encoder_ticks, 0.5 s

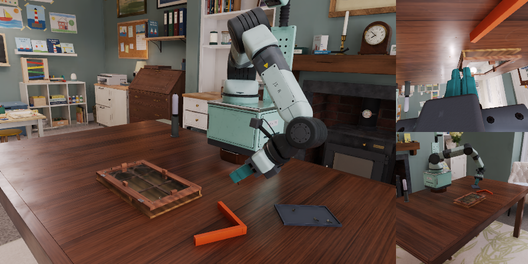R joints -35 69 27 82 -57 85 -16, 370 241 97, 12 -73 -67, 98 21 -6, 6. Camera 949 649 395, -70 -67 -25, -70 71 3
1652,2832,2356,2986,1405,3021,1864,6

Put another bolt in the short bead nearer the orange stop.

1642,2898,2237,2942,1354,3139,1808,0
